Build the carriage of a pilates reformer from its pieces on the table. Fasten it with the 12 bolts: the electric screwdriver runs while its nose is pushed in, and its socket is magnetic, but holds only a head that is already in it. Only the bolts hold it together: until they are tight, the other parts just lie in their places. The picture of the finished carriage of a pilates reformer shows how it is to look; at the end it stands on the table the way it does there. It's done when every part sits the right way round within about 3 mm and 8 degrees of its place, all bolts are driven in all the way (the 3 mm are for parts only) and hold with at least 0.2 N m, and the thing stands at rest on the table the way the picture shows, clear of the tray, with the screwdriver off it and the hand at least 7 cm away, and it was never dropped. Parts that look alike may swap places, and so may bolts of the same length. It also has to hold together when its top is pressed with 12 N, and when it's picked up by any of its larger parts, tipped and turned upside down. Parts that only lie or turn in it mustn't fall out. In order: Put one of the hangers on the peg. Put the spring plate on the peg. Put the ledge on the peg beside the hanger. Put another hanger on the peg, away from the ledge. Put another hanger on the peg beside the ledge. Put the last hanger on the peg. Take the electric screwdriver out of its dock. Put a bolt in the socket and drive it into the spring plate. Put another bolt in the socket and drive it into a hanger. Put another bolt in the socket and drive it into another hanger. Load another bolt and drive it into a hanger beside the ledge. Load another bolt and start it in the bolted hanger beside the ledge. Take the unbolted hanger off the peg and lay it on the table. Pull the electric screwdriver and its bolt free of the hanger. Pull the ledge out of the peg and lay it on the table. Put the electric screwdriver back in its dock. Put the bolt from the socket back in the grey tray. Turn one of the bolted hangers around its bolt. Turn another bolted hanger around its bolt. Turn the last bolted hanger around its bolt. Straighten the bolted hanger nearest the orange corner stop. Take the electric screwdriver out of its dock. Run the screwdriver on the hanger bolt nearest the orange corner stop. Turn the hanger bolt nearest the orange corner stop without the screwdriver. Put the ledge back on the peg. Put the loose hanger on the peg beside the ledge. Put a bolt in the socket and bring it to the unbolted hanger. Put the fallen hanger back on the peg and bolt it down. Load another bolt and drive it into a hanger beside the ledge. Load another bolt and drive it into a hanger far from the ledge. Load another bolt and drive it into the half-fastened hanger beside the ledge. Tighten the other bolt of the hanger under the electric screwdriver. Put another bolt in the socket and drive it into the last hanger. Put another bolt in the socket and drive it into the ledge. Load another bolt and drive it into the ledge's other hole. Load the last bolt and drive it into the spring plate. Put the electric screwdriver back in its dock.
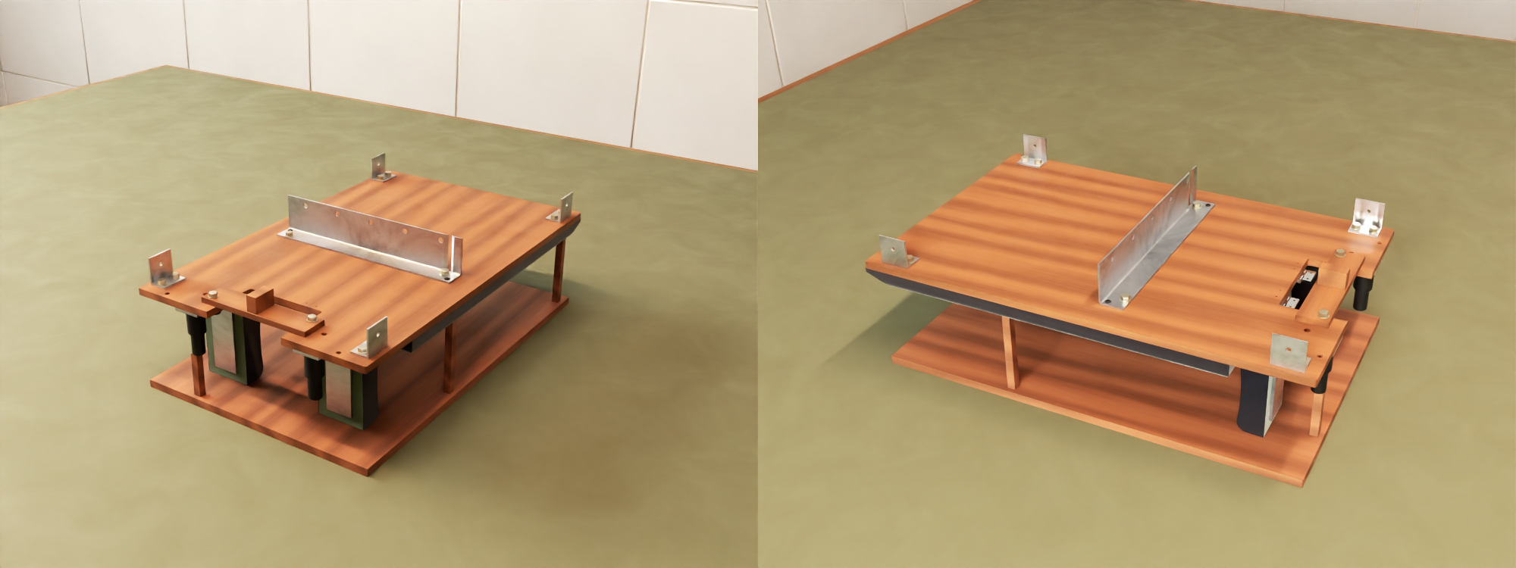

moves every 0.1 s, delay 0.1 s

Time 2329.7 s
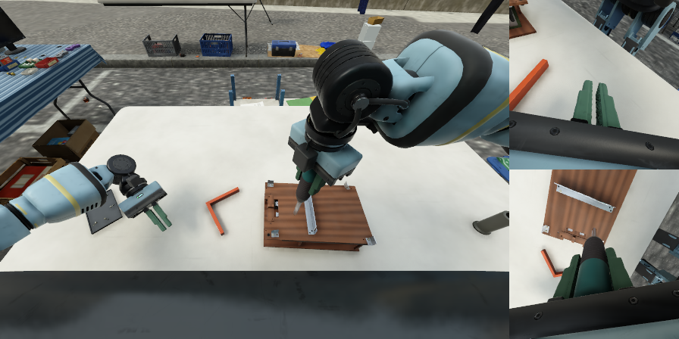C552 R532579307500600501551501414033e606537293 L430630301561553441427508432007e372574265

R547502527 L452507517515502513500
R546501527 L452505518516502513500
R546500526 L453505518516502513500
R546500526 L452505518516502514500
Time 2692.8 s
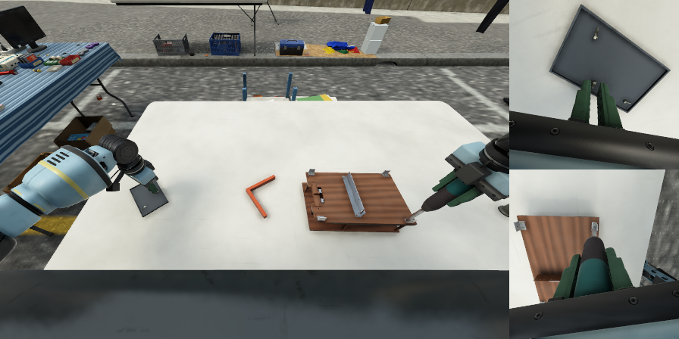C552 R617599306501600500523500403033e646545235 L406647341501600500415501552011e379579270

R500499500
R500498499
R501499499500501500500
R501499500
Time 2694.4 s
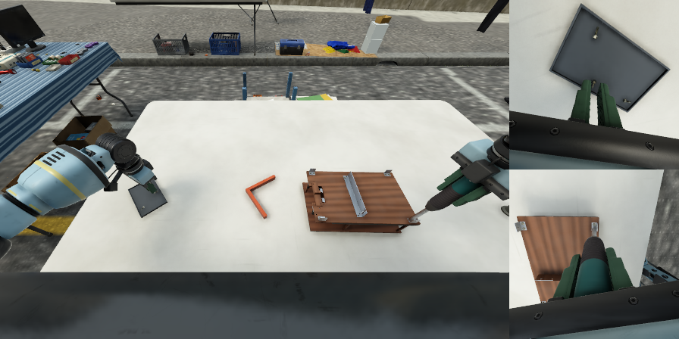C552 R617596305501600500522500402033e646544234 L406645340501600500415501552011e378579269

hold
hold
hold
hold
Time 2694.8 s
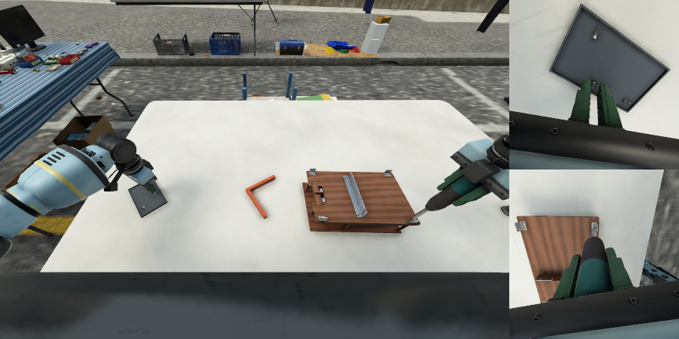C552 R617596305501600500522500402033e646545234 L406645340501600500415501552011e378579269

hold
hold
hold
Re500504500
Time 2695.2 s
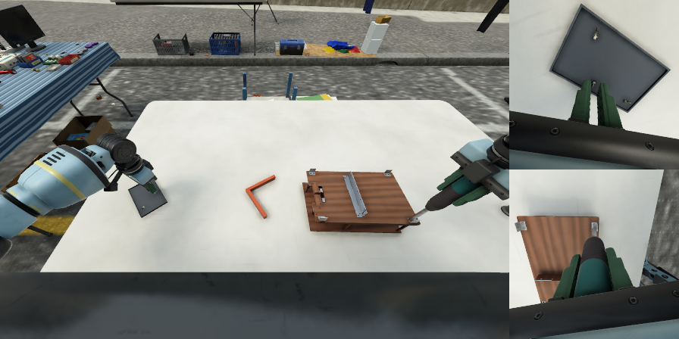C552 R617596305501600500522500402033e646545234 L406645340501600500415501552011e378579269

hold
R500499499
R500498499
R500498500
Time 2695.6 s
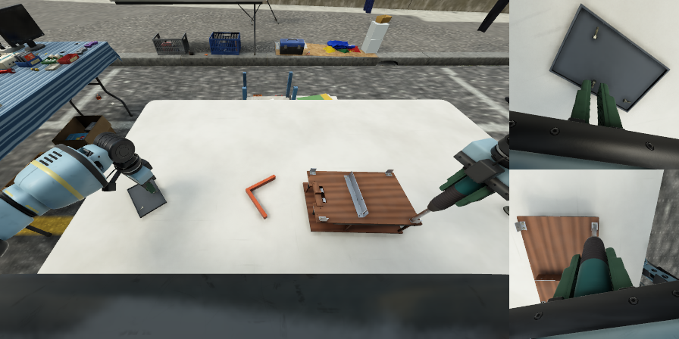C551 R617593306501600500522500402033e646542236 L406642342500600500415500552011e377576270

R500498500
R500498500499501500500
hold
R500503499
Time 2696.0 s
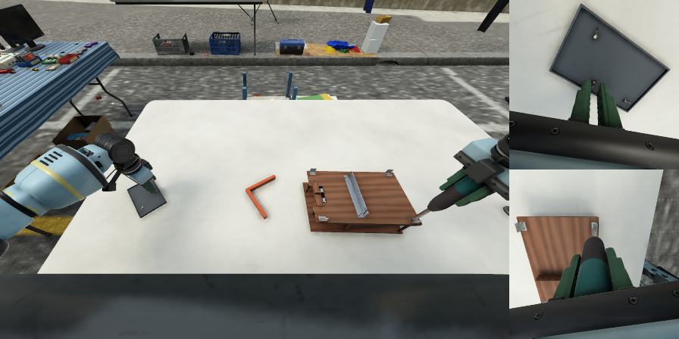C551 R617593307501600499521499402033e646543236 L406642342500600500415501552011e377576270

R500507499
R500504499
R500497499
R500496499
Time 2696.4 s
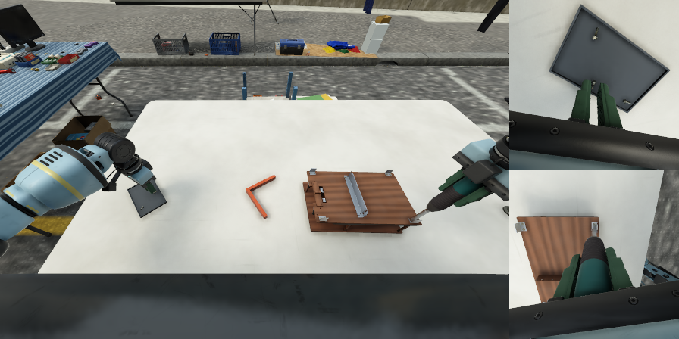C551 R617593307501600500521499402033e646543236 L406642342501600500415501552011e377577271

hold
hold
hold
hold
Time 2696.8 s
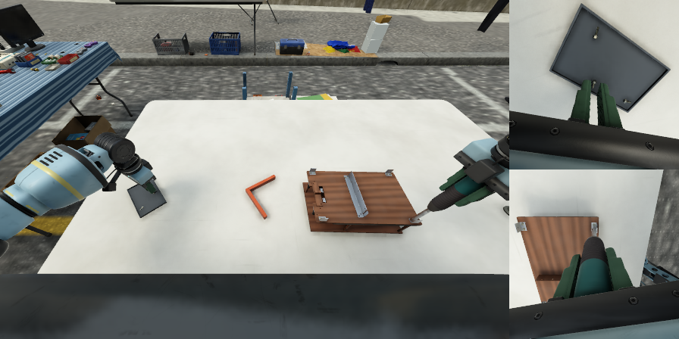C551 R617593306501600500521500402033e646542236 L406642342501600500415501552011e377576270

R500498500499501500500
hold
hold
R500498499
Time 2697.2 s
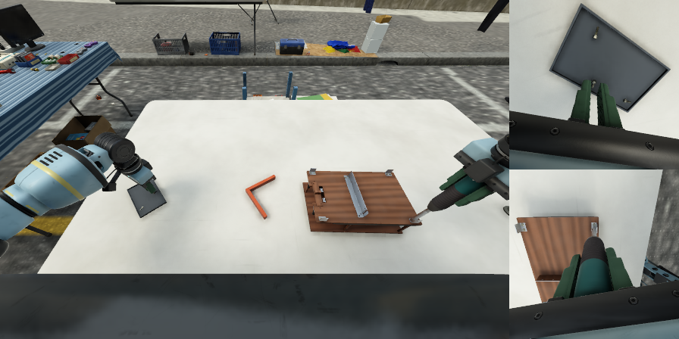C551 R617593307501600499520499402033e646543236 L406642342500600500415501552011e377576270

hold
R500499500
R500503500
R500508500
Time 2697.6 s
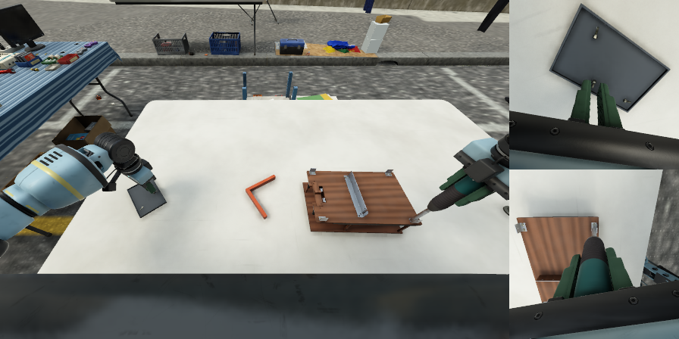C551 R617593307501600499520499402033e646543236 L405642342501600500415501552011e377576270

R500505499
R500498499
R500496499
R500498500500501500500
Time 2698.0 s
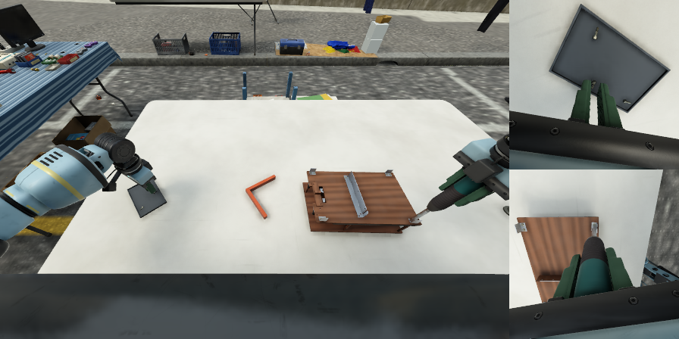C551 R617593307501600499520499402033e646543236 L406642342500600500415501552011e377577271

hold
hold
hold
hold
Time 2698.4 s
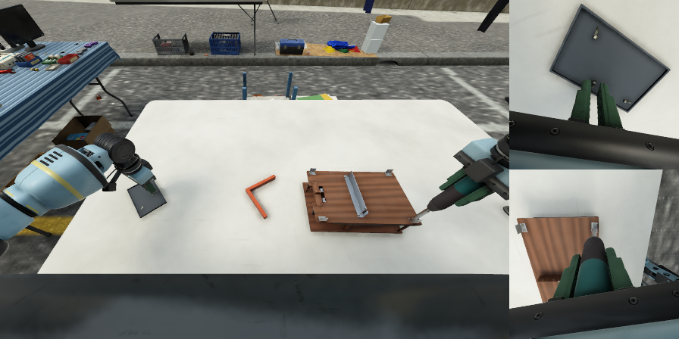C551 R617593307501600500519499402033e646543236 L406642342501600500415501552011e377576270

hold
hold
hold
R500499499
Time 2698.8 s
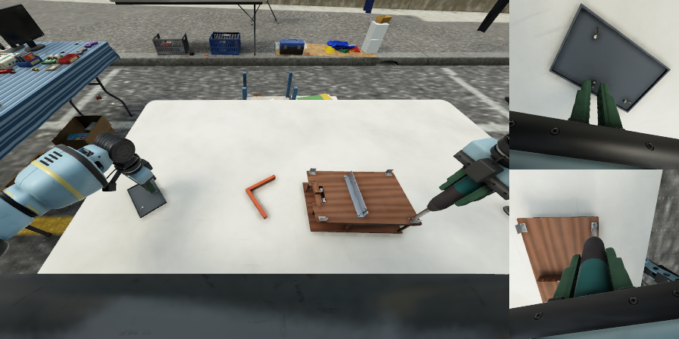C551 R617593307501600500519499402033e646543236 L406642342500600500415501552011e377576270

R500502499
R500507499
R500506499
R500499499499501500500
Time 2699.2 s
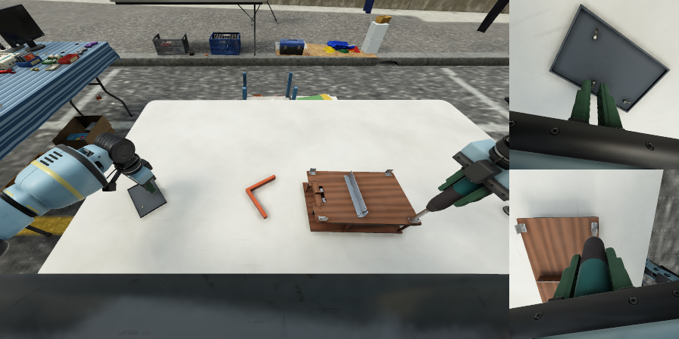C551 R617594307501600500519500402033e646543236 L406642342501600500415501552011e377576271

R500496499
R500498500
hold
hold
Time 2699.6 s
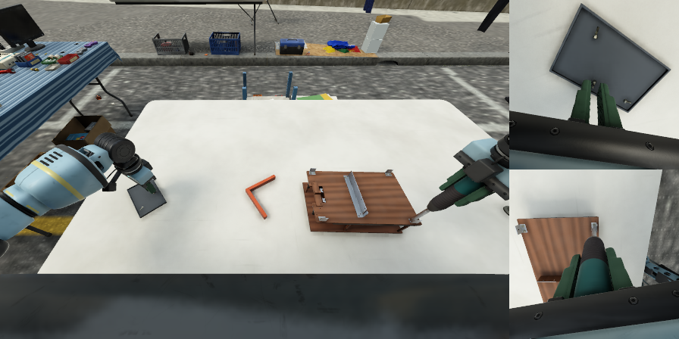C551 R616593307501600500518499402033e646543236 L406642342501600500415501552011e377576270

hold
hold
hold
hold
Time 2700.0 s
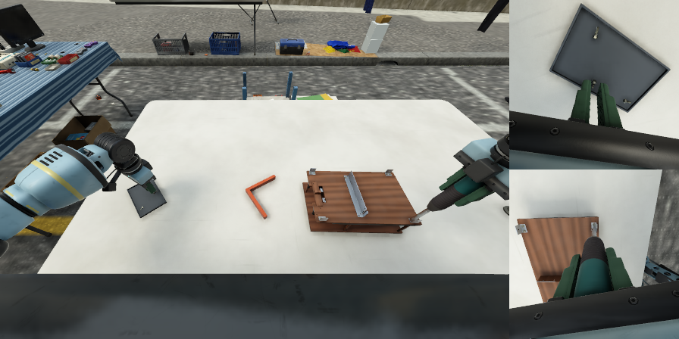C551 R617593307501600500518499402033e646543236 L406642342501600500415501552011e377576270

hold
R500499499
R500502499
R500507499
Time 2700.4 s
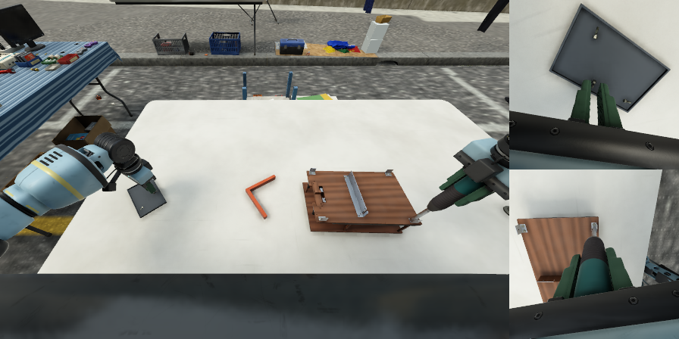C551 R617593307501600500518500402033e646543236 L406642342501600500415501552011e377576270

R500505499499501500500
R501498499
R501496500
R500498500
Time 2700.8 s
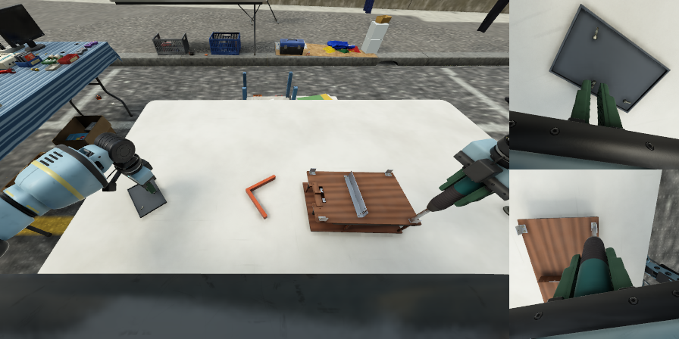C551 R617593307500600499517499402033e646543236 L406642342500600500415501552011e377577271

R500498499
hold
hold
hold
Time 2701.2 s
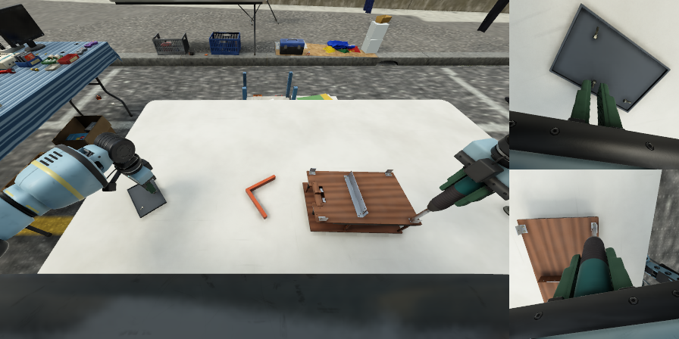C551 R617593307500600500517500402033e646543236 L406642342501600500415501552011e377576270

hold
hold
hold
hold
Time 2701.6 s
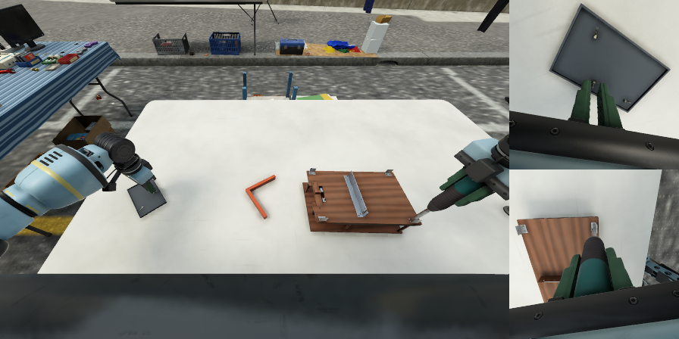C551 R617593307500600500517500402033e646543236 L406642342500600500415501552011e377576270

hold
hold
hold
hold
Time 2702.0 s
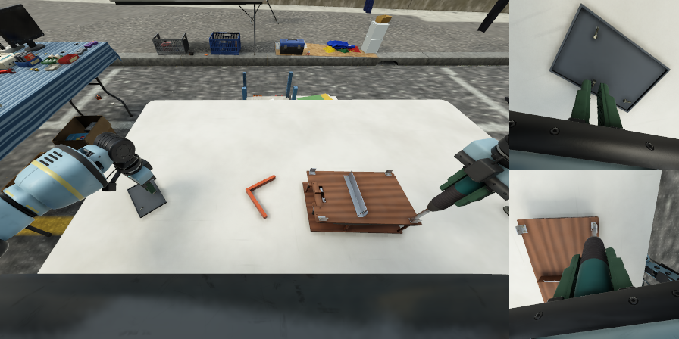C551 R617593307500600500517500402033e646543236 L406642342500600500415501552011e377576270

hold
hold
hold
hold
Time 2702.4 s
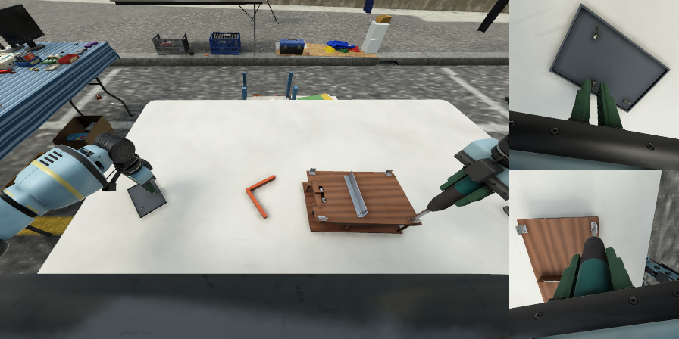C551 R617593307500600500517500402033e646543236 L406642342500600500415501552011e377576270

hold
hold
hold
hold
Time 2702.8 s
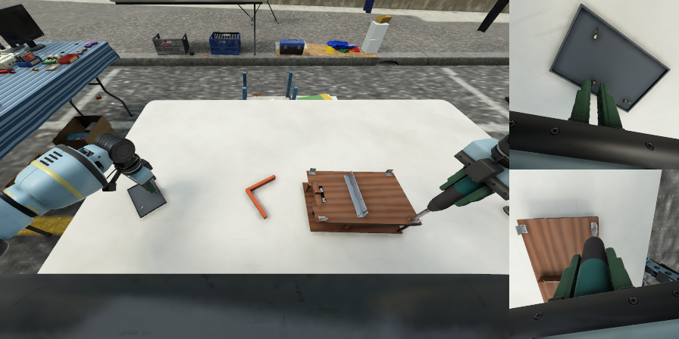C551 R617593307500600500517500402033e646543236 L406642342500600500415501552011e377576270

R500499500
R499500500499501499500
R500504500
R500507500
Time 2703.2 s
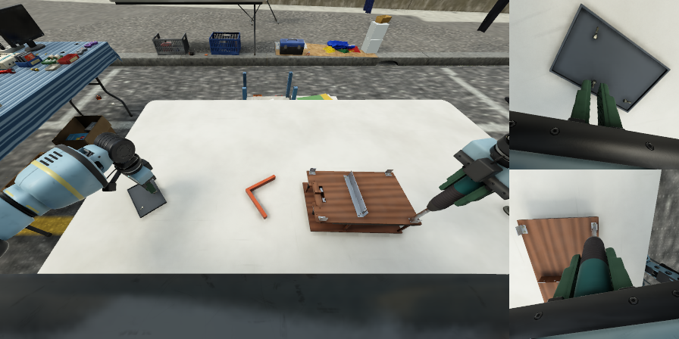C551 R616593307501600499517499401033e646543236 L406642342501600500415501552011e377576270

R500503500
R500497500
R500497500
hold
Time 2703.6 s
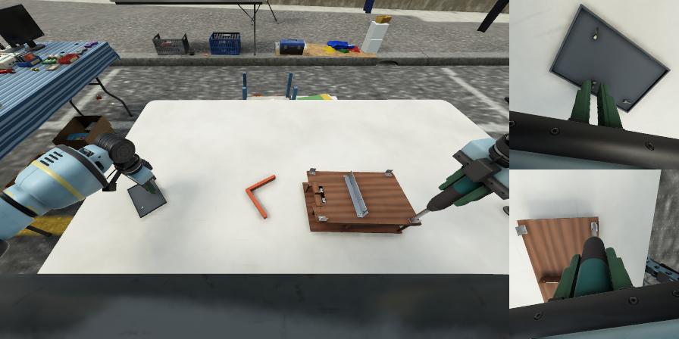C551 R617593307501600499517499401033e646543237 L406642342501600500415501552011e377577271

hold
hold
hold
hold
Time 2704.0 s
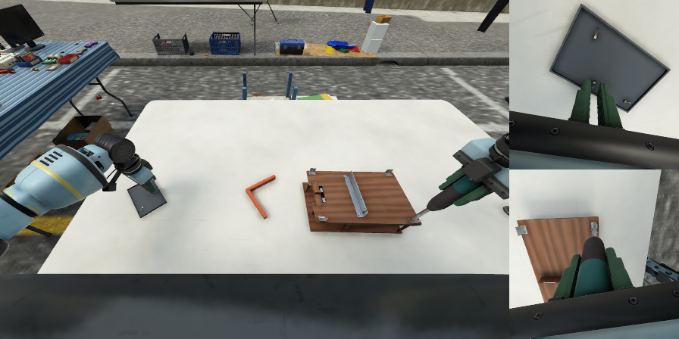C551 R616593307501600499516499401033e646543237 L406642342501600500415501552011e377576270

hold
hold
R500499499
R500499499500501500500
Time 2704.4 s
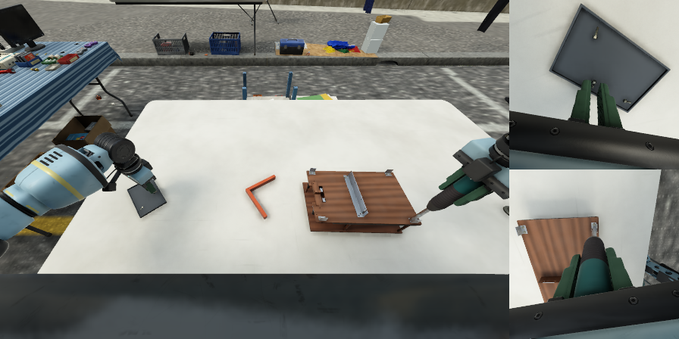C551 R616593307501600499516499401033e646543237 L406642342501600500415501552011e377576270

R501504499
R500508499
R500504500
R500497500
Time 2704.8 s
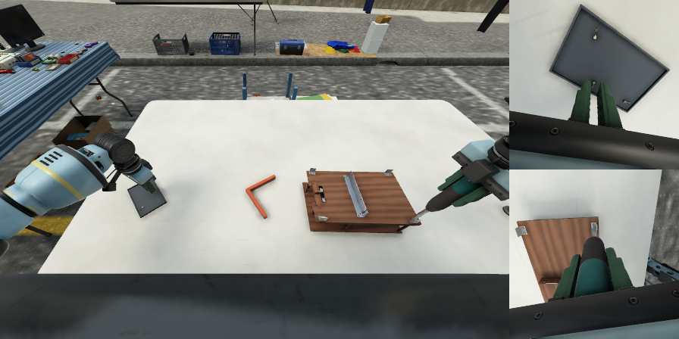C551 R617594307501600500516500401033e646543236 L406642342501600500415501552011e377576271

R500496500
hold
hold
hold
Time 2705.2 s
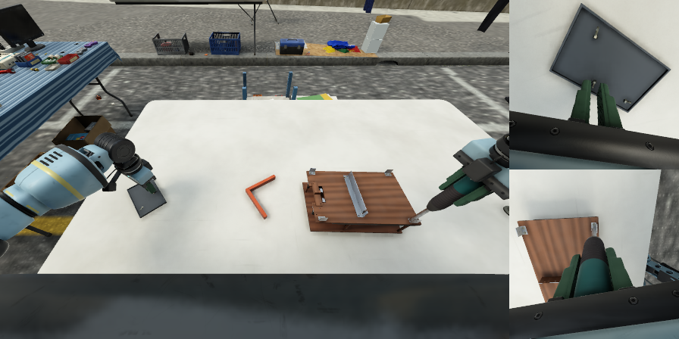C551 R616593307501600500516499401033e646543236 L406642342501600500415501552011e377576270

hold
hold
hold
hold
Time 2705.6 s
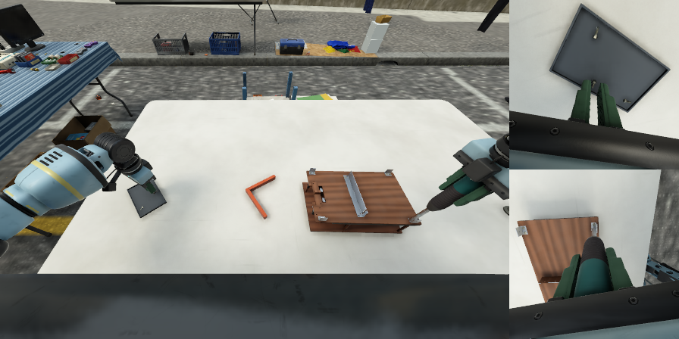C551 R616593307501600500516499401033e646543236 L406642342501600500415501552011e377576270

R500499500499501500500
hold
R500503499
R500508499
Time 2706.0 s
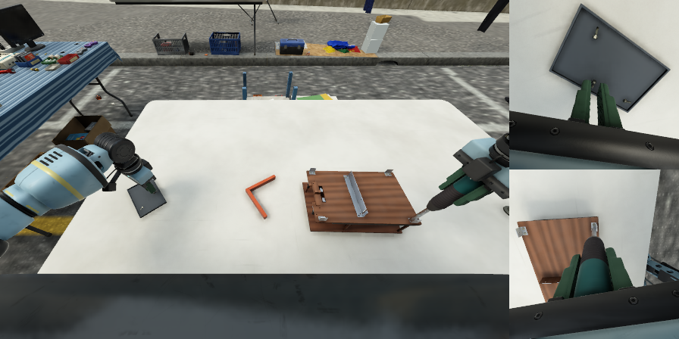C551 R616594307501600499515499401033e646543237 L406642342501600500415501552011e377576270

R501505499
R501497499
R501496499499501500500
hold
